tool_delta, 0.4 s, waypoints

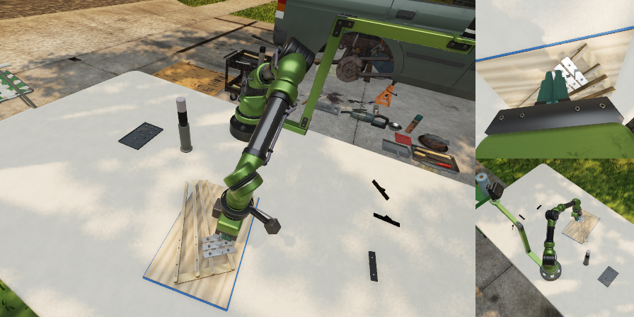R 17 518 259, -8 100 2, -30 -1 -95, 6. Camera 562, 6 69 72, 100 -8 0

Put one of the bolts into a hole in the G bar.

R501499503500500500494
